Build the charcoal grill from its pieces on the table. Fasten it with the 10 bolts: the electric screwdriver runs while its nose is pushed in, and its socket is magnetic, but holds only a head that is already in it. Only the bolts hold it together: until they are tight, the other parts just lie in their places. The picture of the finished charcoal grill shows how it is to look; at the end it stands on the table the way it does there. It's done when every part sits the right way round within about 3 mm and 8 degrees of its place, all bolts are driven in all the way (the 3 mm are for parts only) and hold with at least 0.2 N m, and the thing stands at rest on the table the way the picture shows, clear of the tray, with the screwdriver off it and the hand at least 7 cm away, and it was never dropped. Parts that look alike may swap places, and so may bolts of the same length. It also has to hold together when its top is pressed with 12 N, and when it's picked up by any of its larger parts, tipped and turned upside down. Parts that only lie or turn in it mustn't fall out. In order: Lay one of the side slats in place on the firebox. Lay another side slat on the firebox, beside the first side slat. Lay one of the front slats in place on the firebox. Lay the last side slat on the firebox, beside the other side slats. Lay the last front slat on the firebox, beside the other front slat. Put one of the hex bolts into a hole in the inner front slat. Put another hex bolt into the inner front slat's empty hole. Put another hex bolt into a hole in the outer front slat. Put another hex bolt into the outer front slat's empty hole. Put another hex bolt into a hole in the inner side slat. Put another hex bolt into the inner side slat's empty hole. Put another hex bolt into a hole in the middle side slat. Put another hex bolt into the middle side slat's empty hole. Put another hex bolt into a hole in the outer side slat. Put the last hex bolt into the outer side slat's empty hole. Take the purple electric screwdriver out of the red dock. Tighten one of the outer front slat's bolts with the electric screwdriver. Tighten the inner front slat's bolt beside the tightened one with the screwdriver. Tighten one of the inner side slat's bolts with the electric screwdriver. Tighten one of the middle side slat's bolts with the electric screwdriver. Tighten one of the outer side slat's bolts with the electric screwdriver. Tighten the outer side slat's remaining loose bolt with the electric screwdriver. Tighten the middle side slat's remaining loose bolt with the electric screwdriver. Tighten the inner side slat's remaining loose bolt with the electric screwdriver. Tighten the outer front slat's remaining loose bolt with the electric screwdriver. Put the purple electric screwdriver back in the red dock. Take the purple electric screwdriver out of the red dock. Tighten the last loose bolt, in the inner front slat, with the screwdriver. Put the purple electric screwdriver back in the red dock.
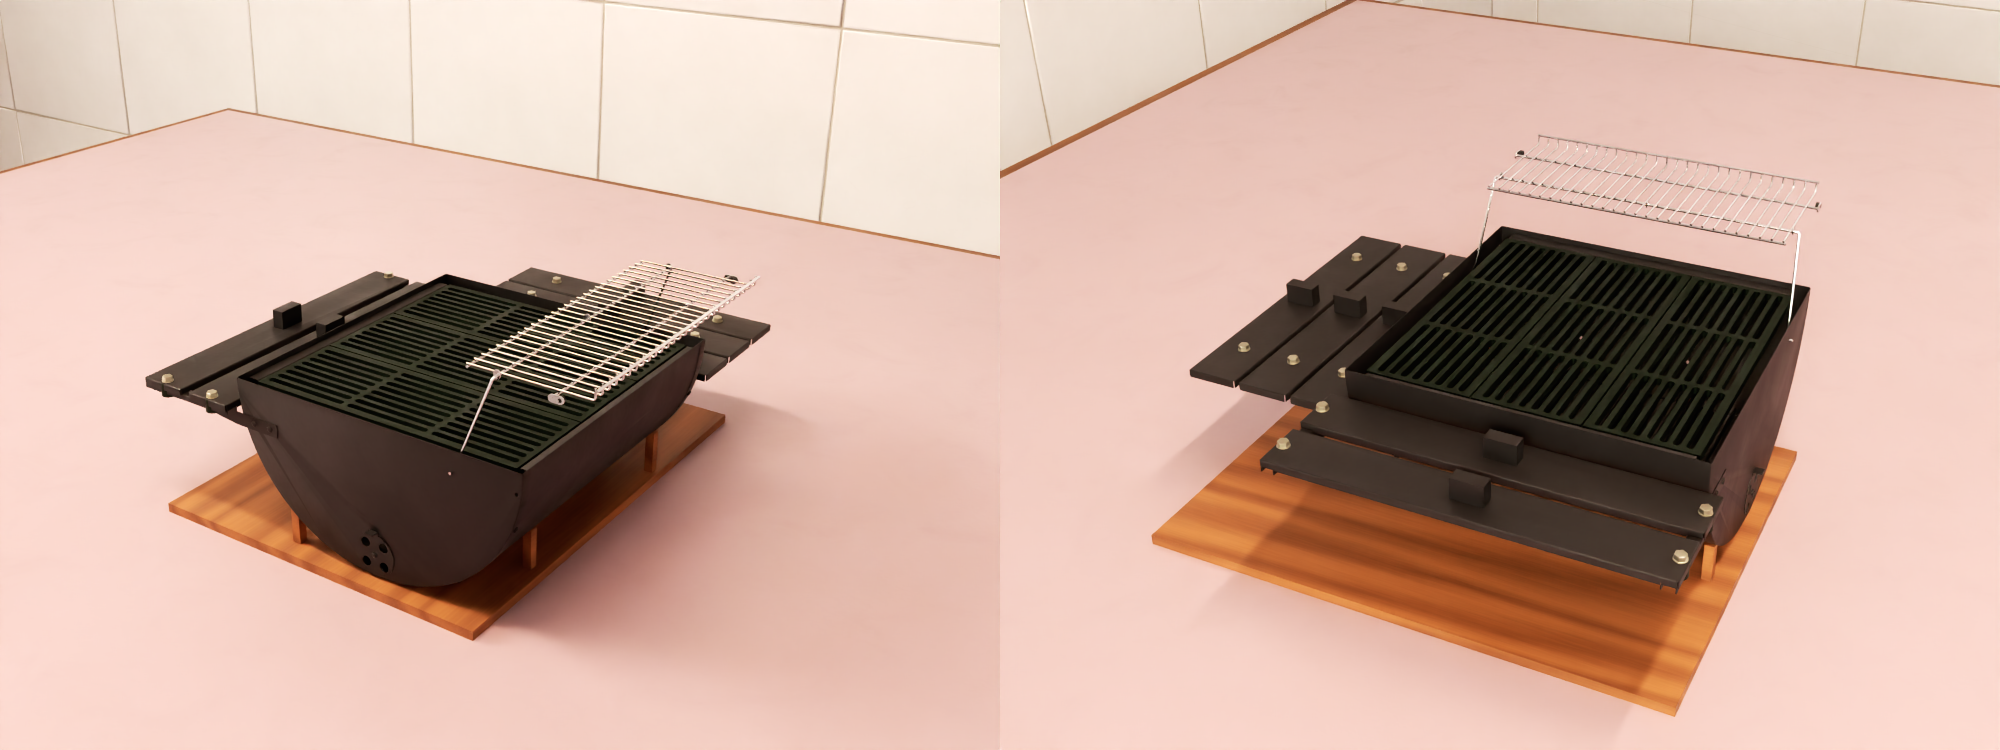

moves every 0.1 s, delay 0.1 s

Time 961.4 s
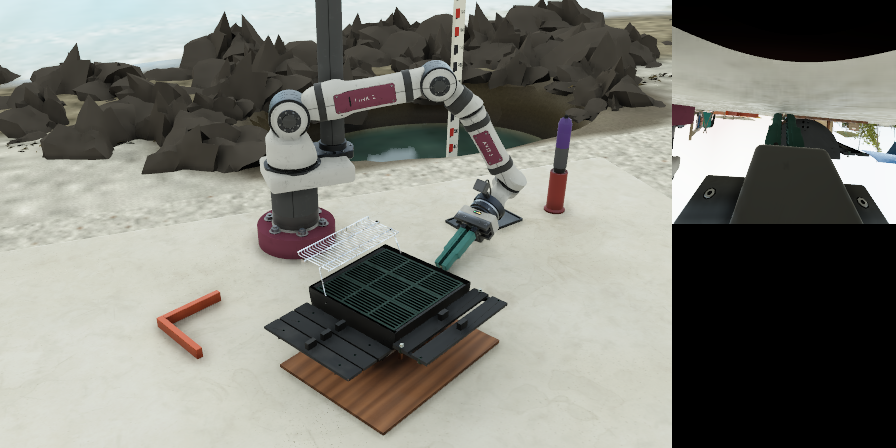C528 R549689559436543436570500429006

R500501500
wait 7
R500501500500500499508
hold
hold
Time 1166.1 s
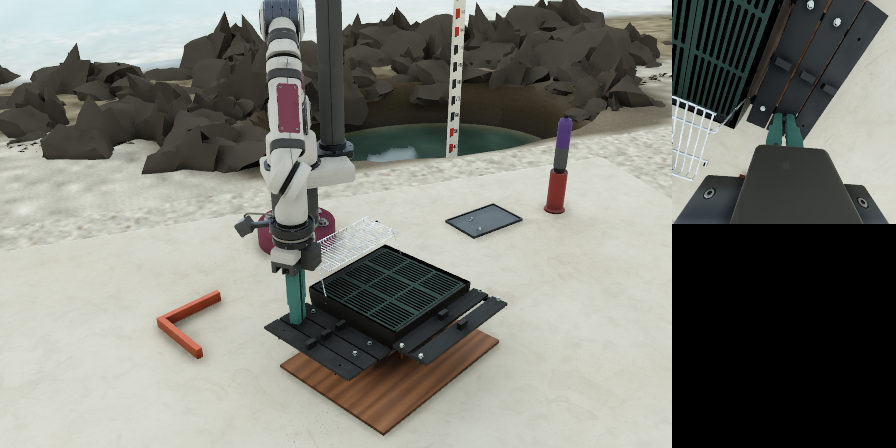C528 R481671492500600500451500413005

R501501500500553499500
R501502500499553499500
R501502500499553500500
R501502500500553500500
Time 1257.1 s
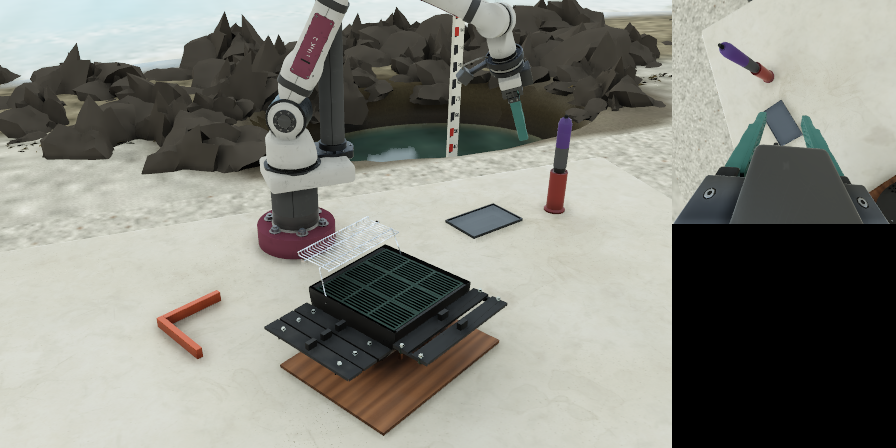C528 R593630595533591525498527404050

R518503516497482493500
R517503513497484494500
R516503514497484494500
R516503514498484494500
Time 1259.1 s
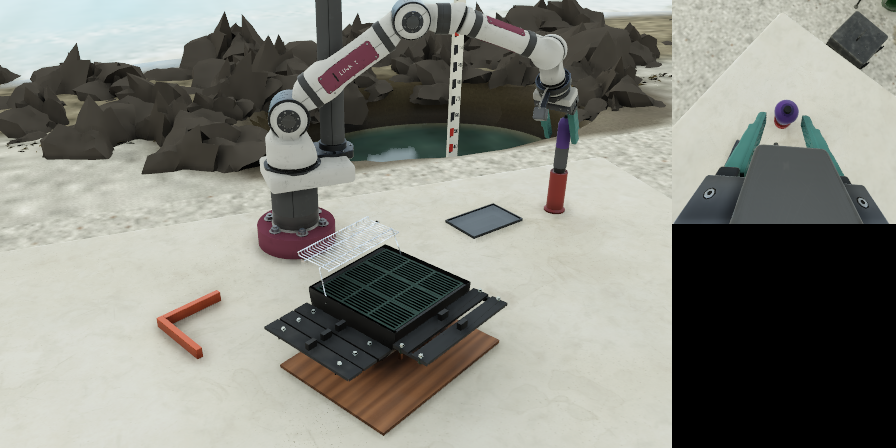C528 R622647623531587539578501437050

R500501500
R500500500
hold
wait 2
R501501501
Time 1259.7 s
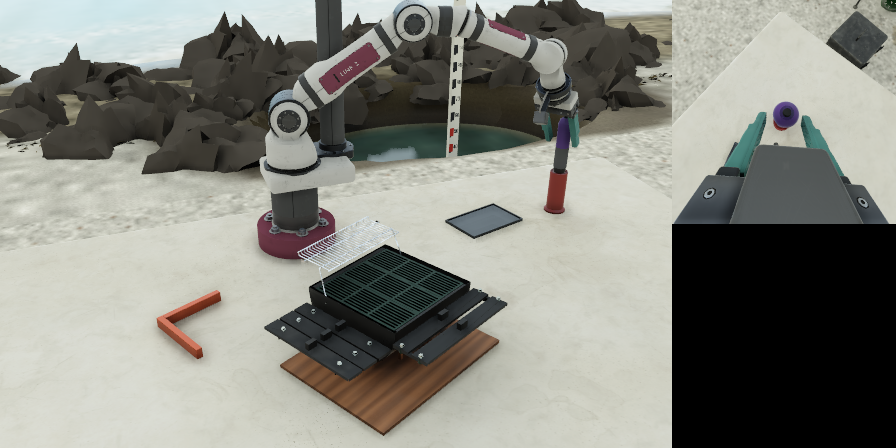C528 R623649623531586539577501437050

R502505502
R503508503
R503510504
R503510504
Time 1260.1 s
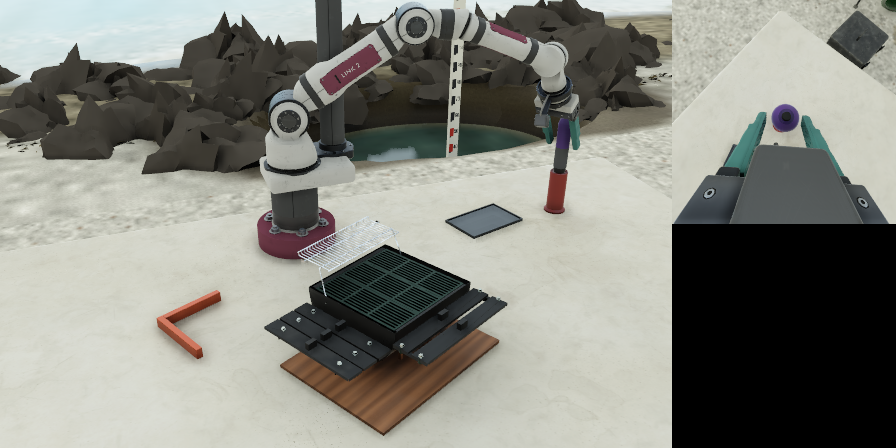C528 R624651624531586539577501437050

R503507504
R503505503
R502505502
R501503501
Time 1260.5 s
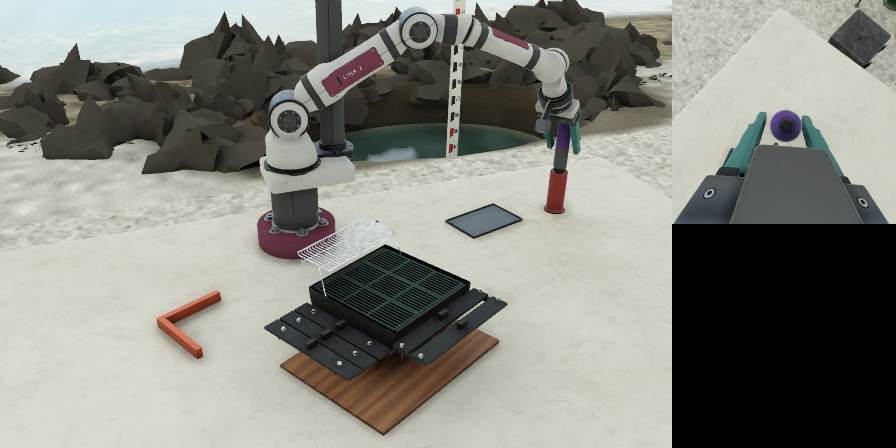C528 R625655626531587539577501437050

hold
R500500500500500500460
R500500500500500500460
R500500500500500500460
R500500500500500500460
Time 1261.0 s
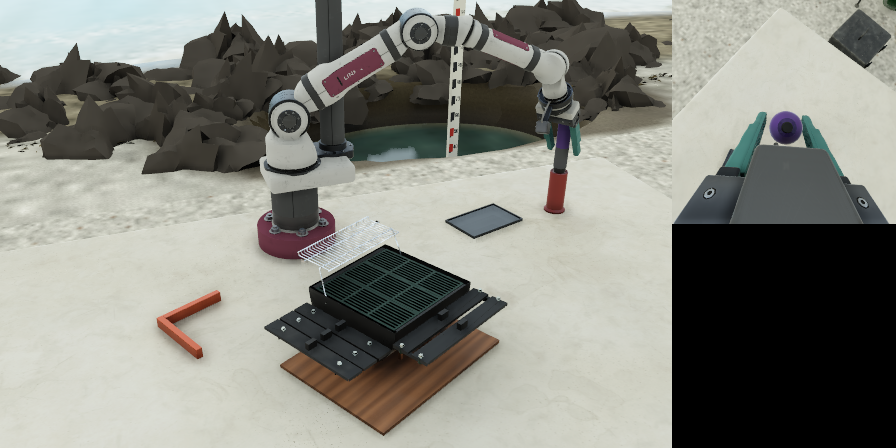C528 R625655626531586539577501437043

R500500500500500500471
hold
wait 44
R500494500
R500485500
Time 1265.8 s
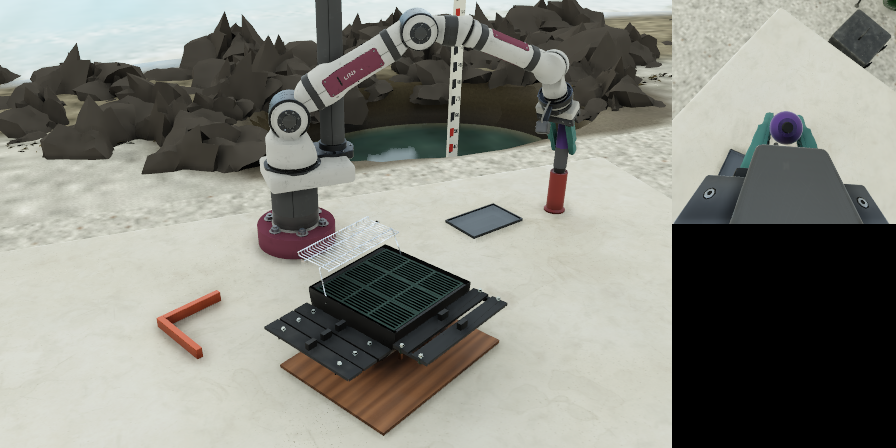C528 R625655626531586539577501437030

R500474499
R500466499
R500460499
R501455500
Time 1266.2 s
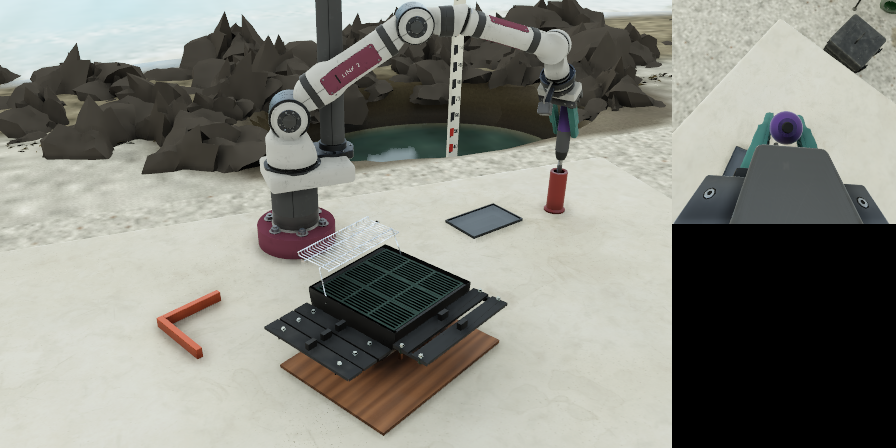C528 R625643626531587539577501437030

R497457493500501500500
R491465482500504500500
R484476471500507500500
R478485462500510500500
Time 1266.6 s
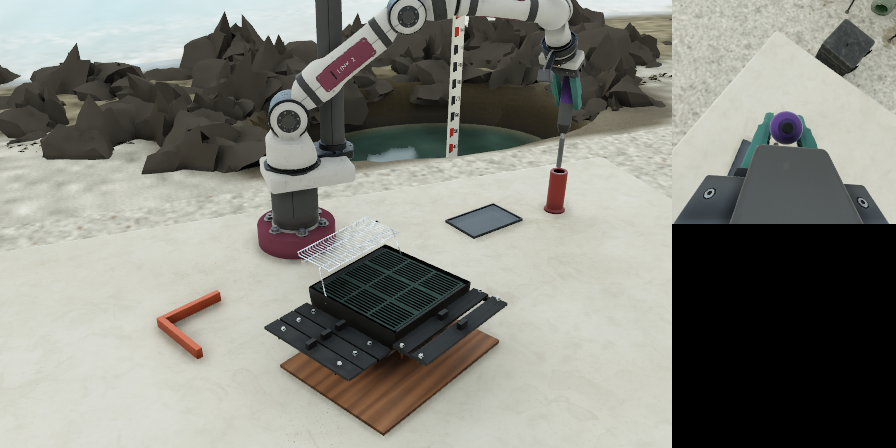C528 R622626620533587538575501434030

R475491457500511500500
R474493455500511501500
R473494455500511501500
R474496455499512501500
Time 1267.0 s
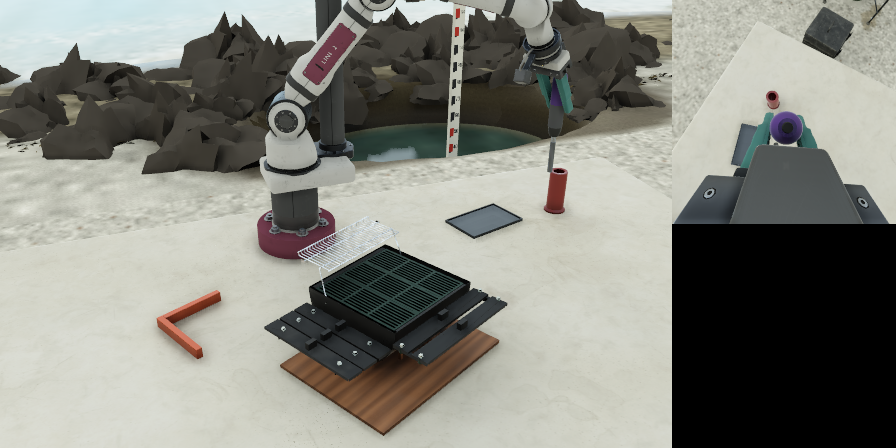C528 R612622602539586533563501422030

R474498453499512501500
R475499452499512501500
R475498453499512501500
R475498455500511501500
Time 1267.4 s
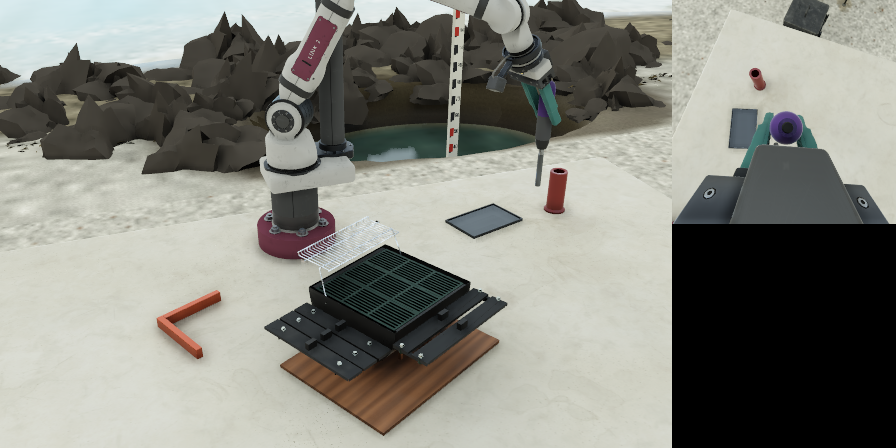C528 R601621582545586525548500412030

R474499456500511501500
R473500455499512501500
R473500454499512501500
R473499454500512501500
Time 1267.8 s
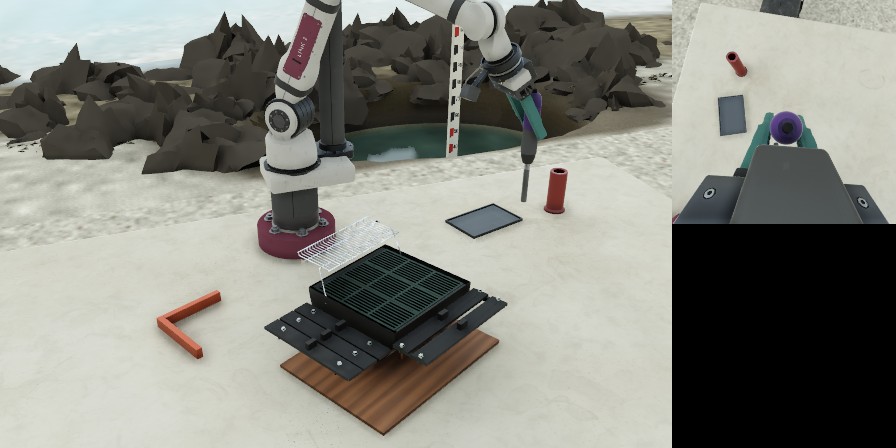C528 R589621562548586517532501405030

R473500453500512501500
R474500452499512501500
R474501452499512501500
R473501452499512500500
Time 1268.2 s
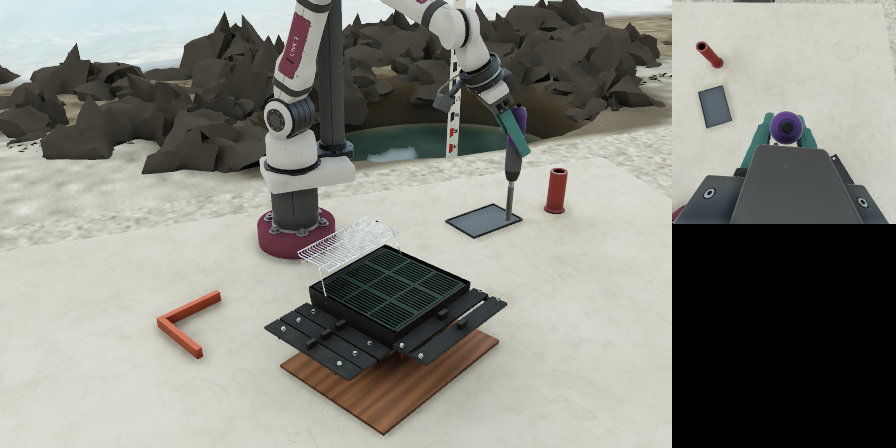C528 R578620542550586509515501401030

R472502453499512500500
R472502453499512501500
R473502453500513501500
R473503454500513500500
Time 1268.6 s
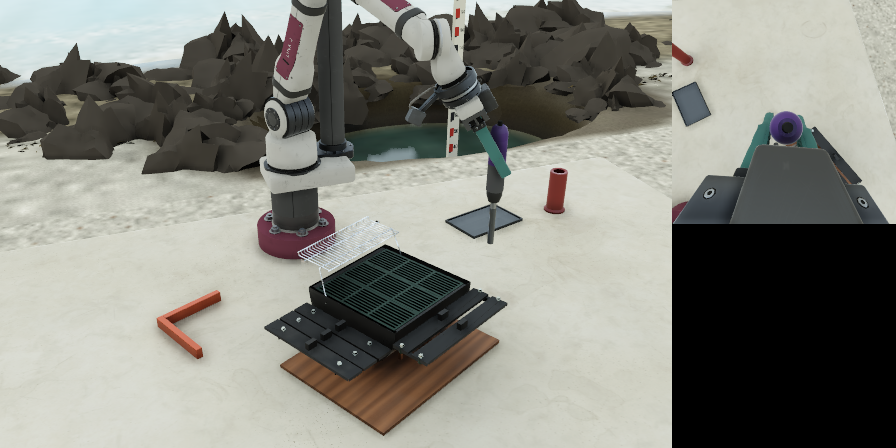C528 R566621522550586500498501400030

R473503454499512500500
R474503453499512501500
R474504453499512501500
R472504453499512500500
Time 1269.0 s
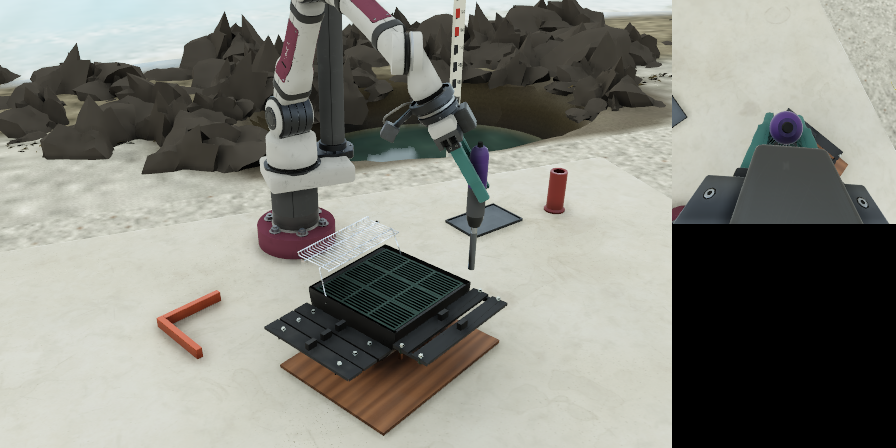C528 R554622502549587491480501402030

R472505453499512500500
R472506453499512500500
R474506456499512500500
R475505459499511500500
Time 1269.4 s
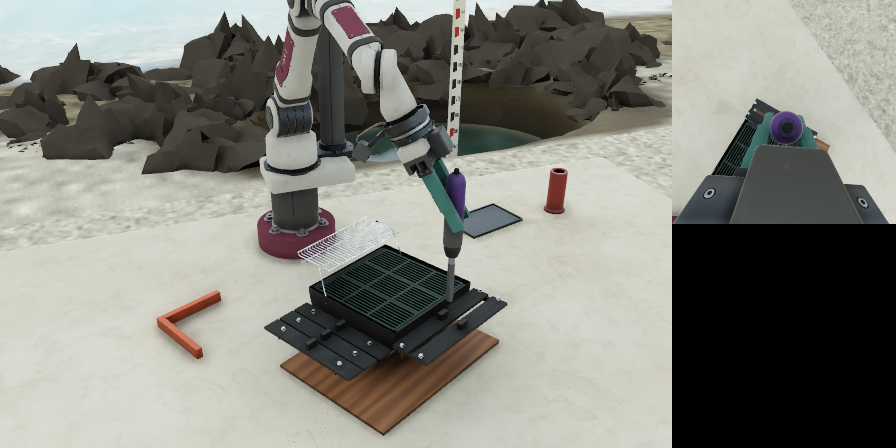C528 R543625482547586483464501407030

R478505464499510501500
R481506468499509500500
R484507473499507500500
R488508478500506500500
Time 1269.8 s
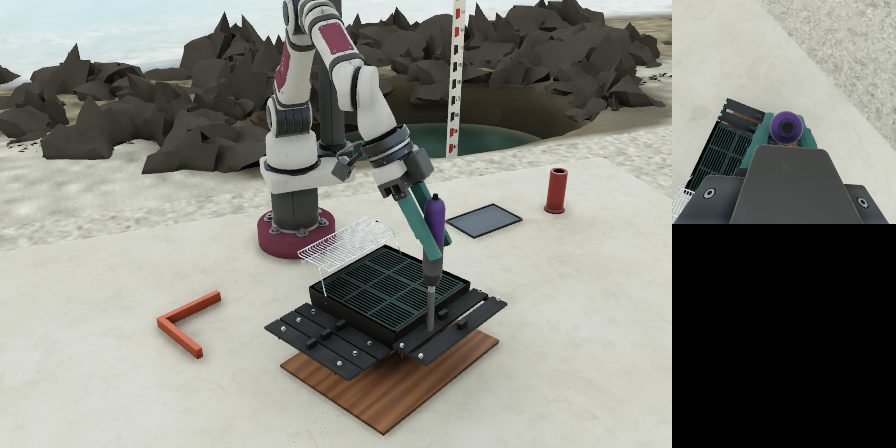C528 R534627467544586476452501412030

R491509485500504500500
R495510492499502500500
R498508497
hold
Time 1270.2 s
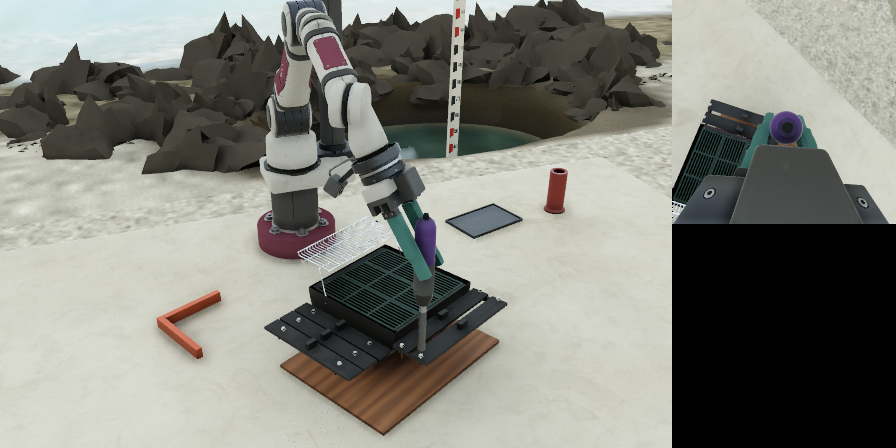C528 R531631462543586474448500415030

hold
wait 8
R500501499
R499503499
R499504500
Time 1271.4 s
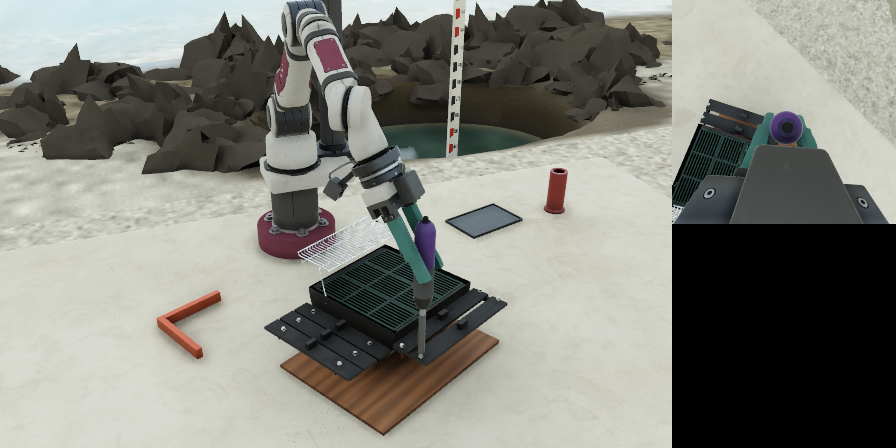C528 R531632462543586474448500415030

R500504500
R500503500
R500505500
R500505500
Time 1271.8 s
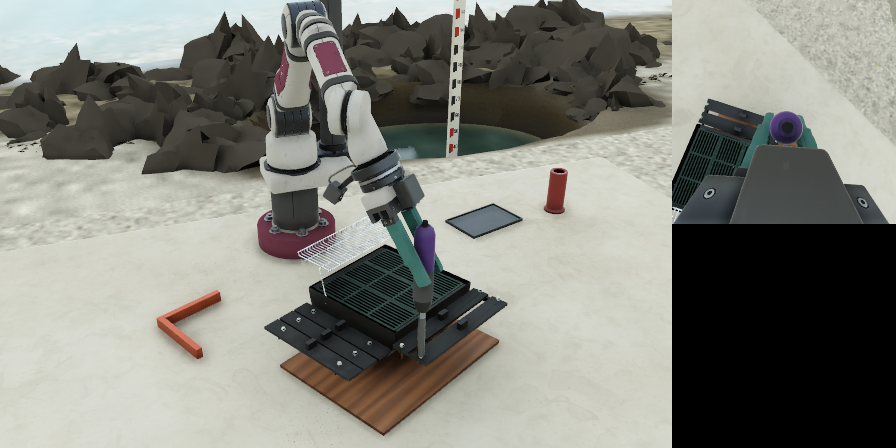C528 R530633462543586474447500415030

R500506500
hold
hold
hold
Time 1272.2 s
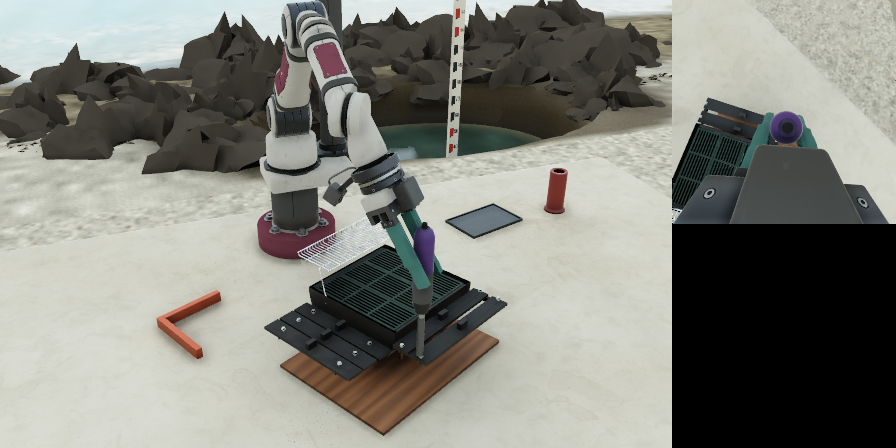C528 R530634462543587474447501415030

R500504500
R501504500
hold
R501503501
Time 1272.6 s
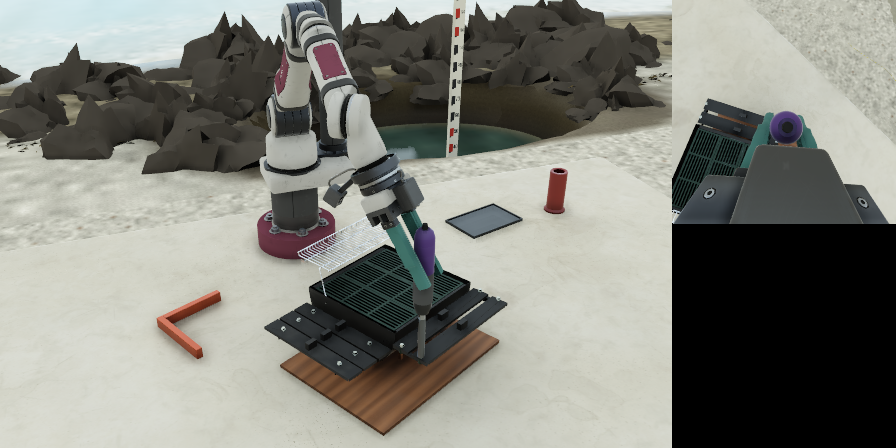C528 R531634462543586474447501415030

R501503501
hold
R501504501
hold
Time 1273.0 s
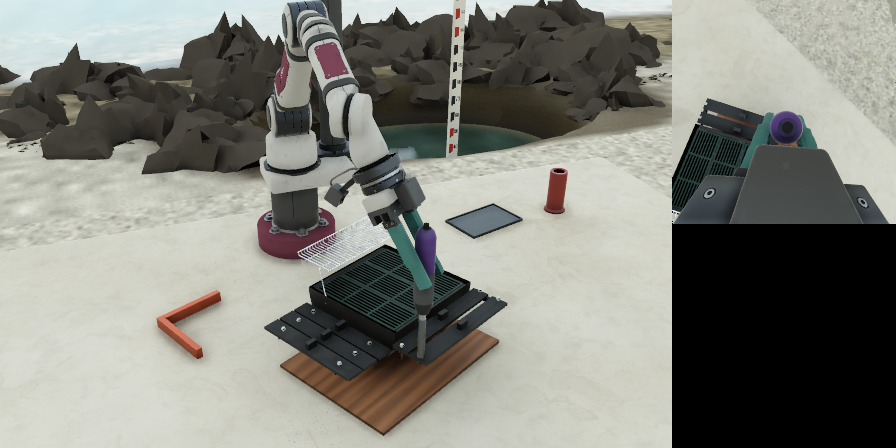C528 R531634462543586473447500415030

hold
R501503501
hold
hold
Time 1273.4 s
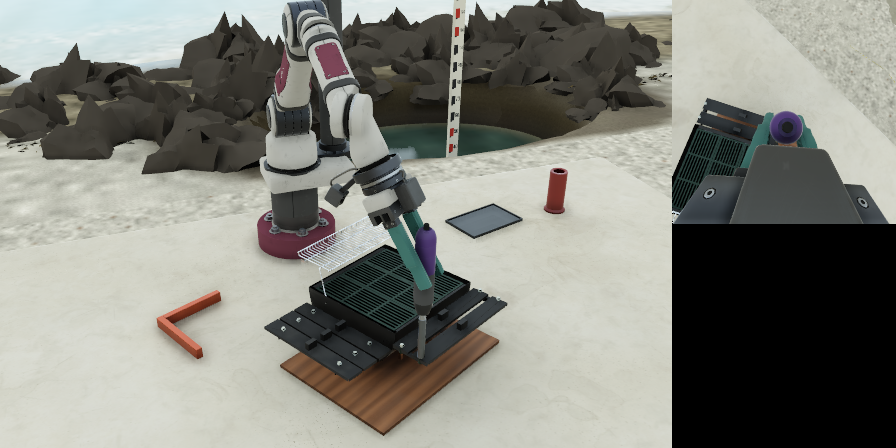C528 R531634462543586473447500415030

R501504501
hold
hold
hold
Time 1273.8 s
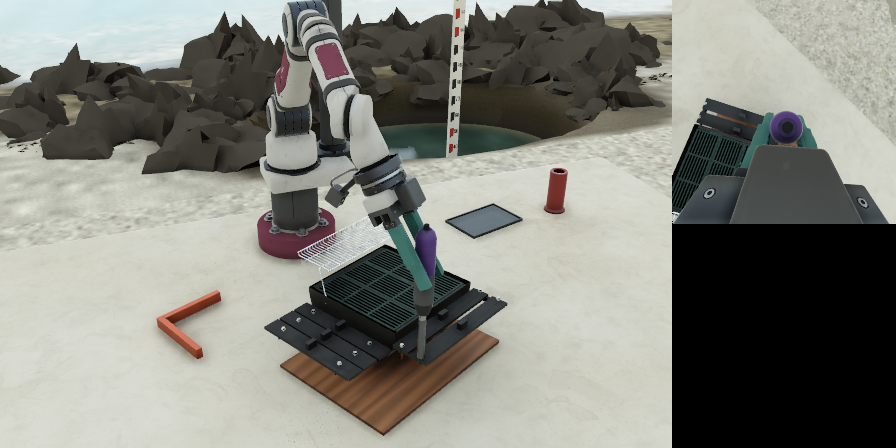C528 R531635462543586473447499415030

hold
hold
hold
hold
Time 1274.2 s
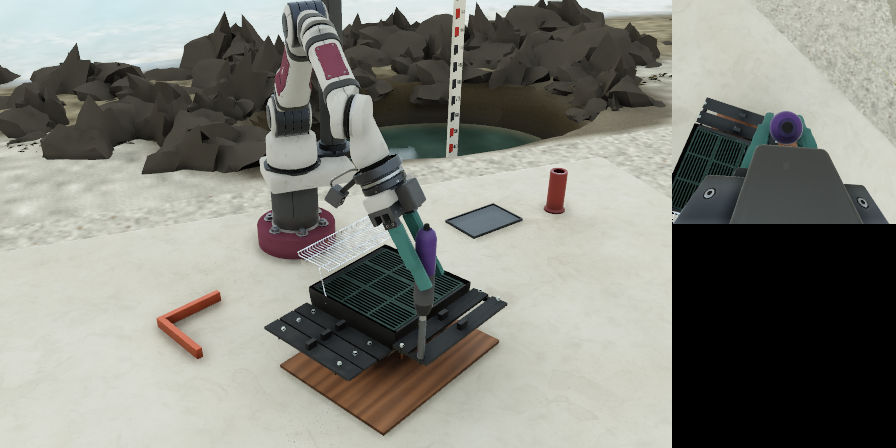C528 R531635462543586473448499414030

hold
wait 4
R500501500
R499499499
R499499499
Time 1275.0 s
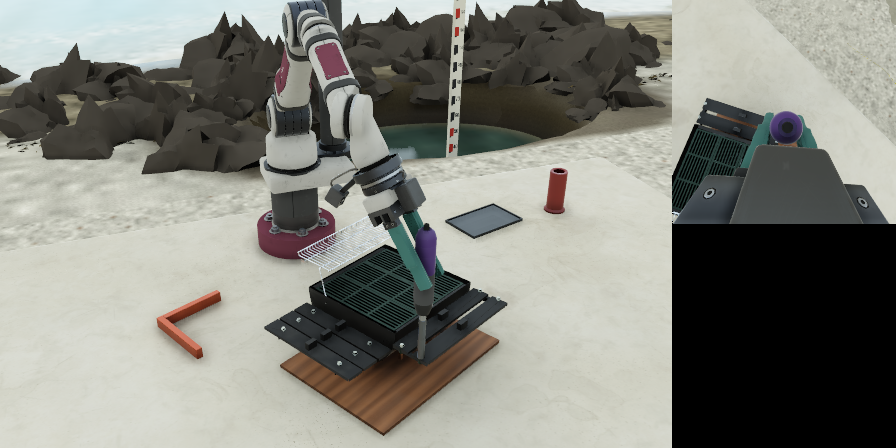C528 R531634462543586473448500415030

hold
hold
hold
hold
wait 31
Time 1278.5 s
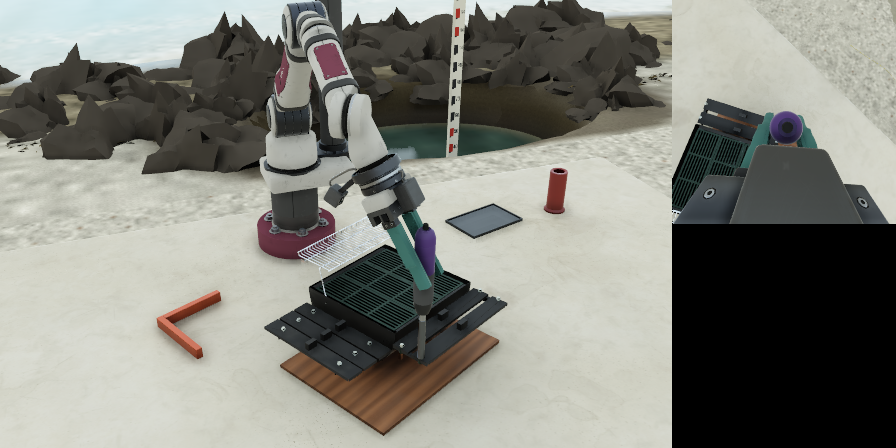C528 R531634462543586474447501415030

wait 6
R499495500
R499488500
R496483503500502500500
R492483508500505500500
R489488511500507500500
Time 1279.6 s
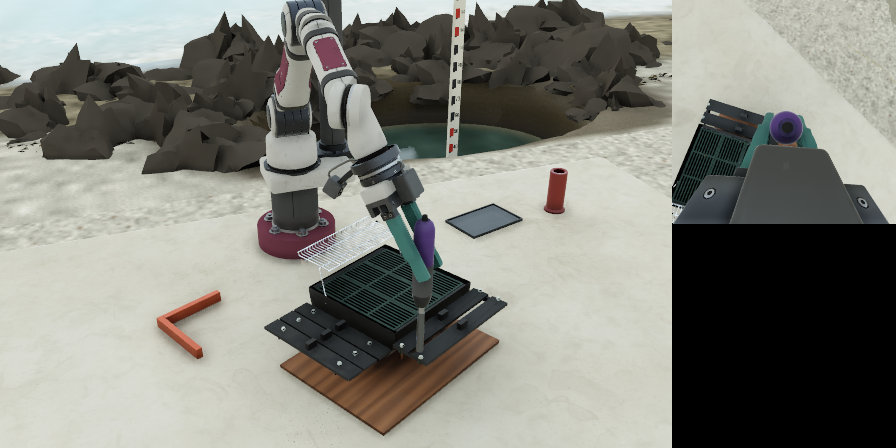C528 R530630462543586473447500416030

R488496511500507500500
R489503509500506500500
R492508507501504500500
R495509505501502500500
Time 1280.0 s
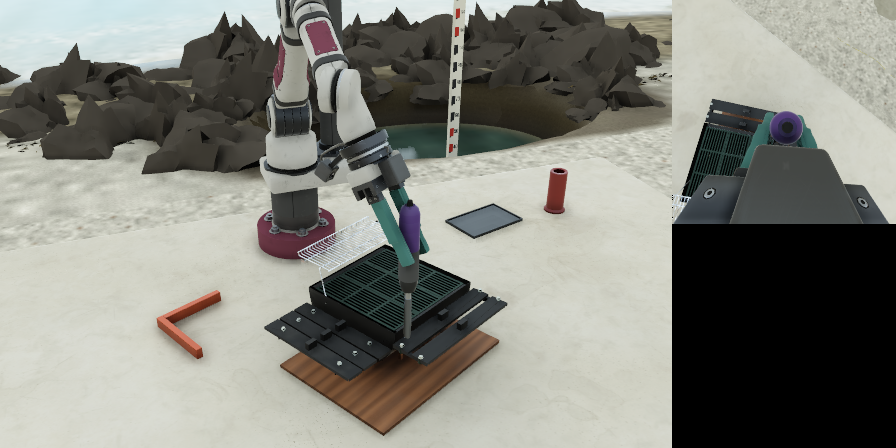C528 R525628467540586469438500421030

R498509502
R500506501
R500502500
hold
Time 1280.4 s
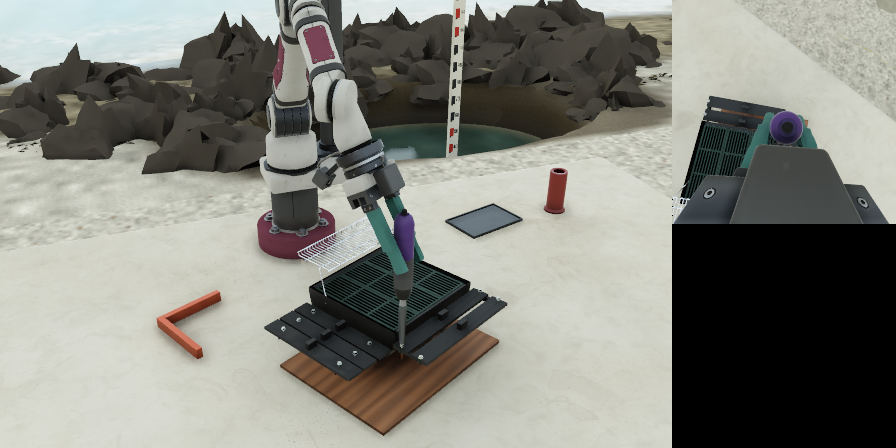C528 R524632468540586469437501423030

hold
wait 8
R500501501
R500502501
R500502500
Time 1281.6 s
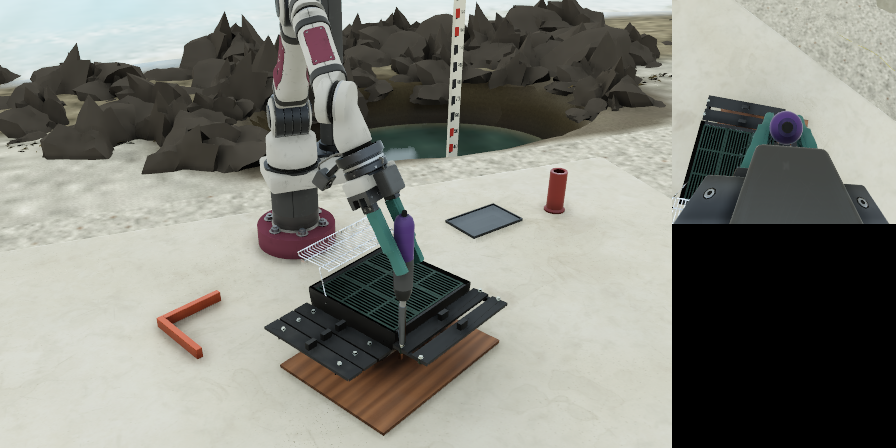C528 R524633468540586469437501422030

R500503500
R500503500
R500503500
R500504500
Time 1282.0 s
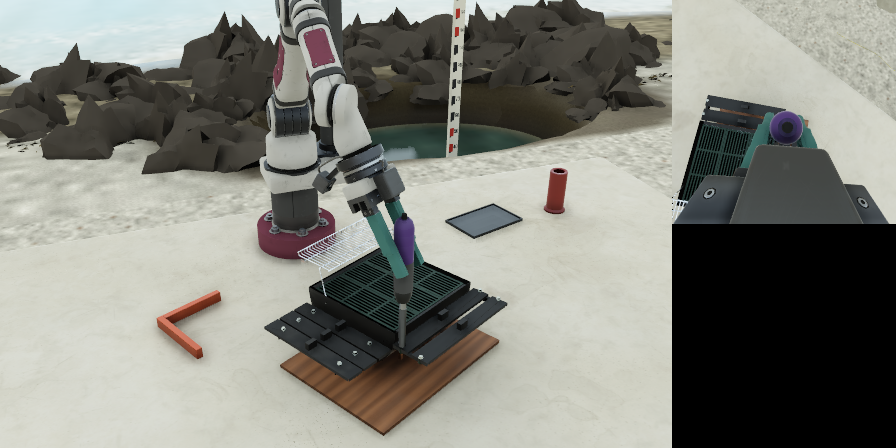C528 R524634468540586469437501422030

R500504500
R500504500
hold
hold
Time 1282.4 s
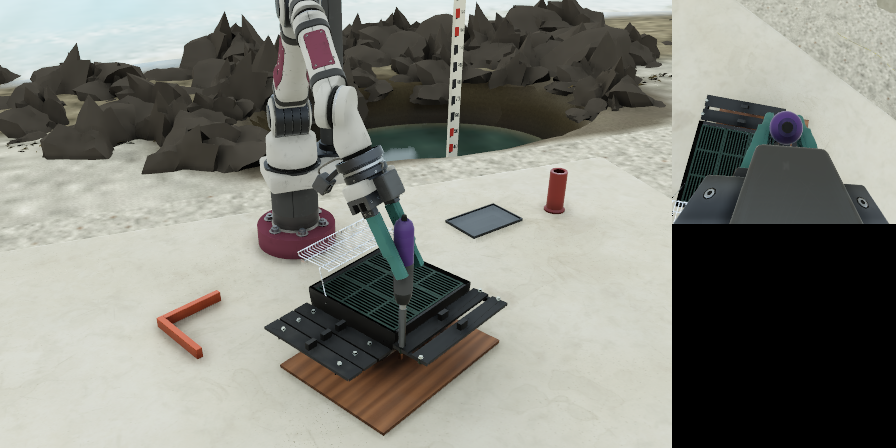C528 R524634468540586468437501423030

hold
hold
R501503501
R501503502
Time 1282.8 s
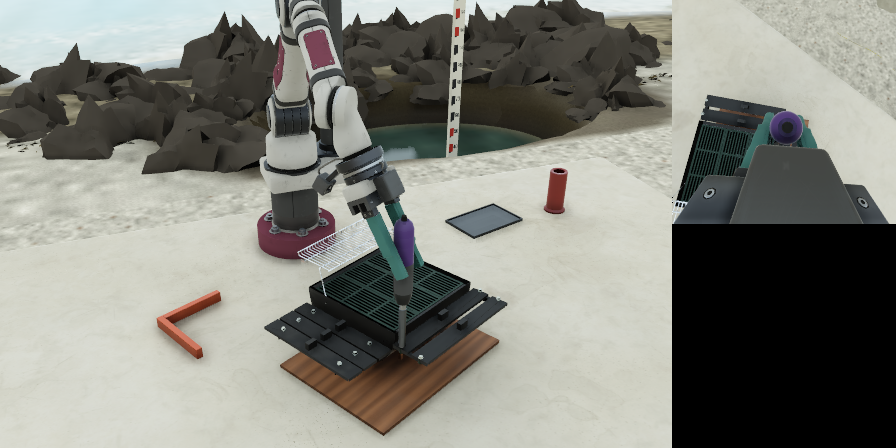C528 R524634468540586468437501422030

R501503502
hold
hold
R501503501
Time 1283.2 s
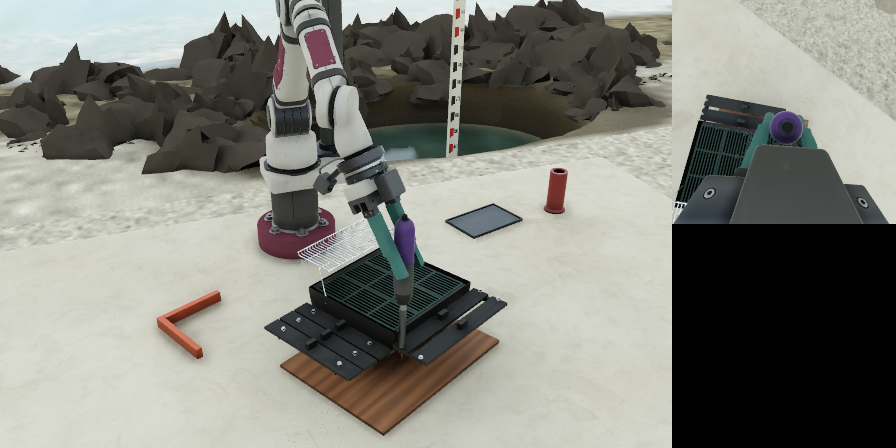C528 R524634468539586468437500422030

hold
hold
R501503501
R501504501
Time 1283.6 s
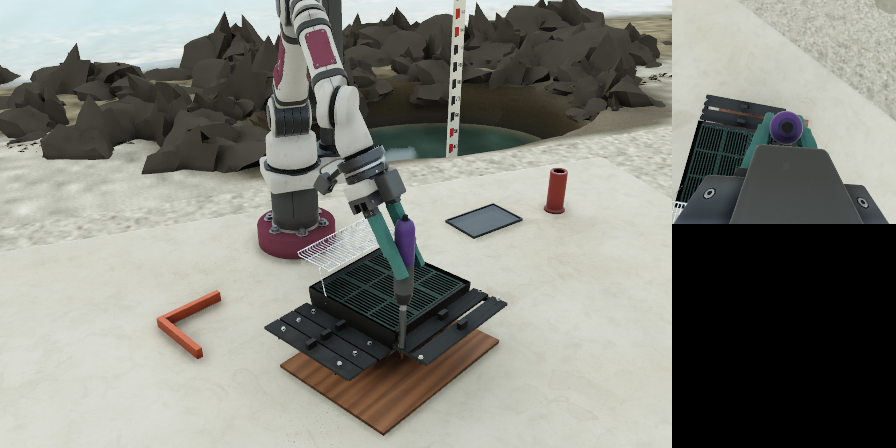C528 R524634468539586468437500423030

hold
hold
hold
hold
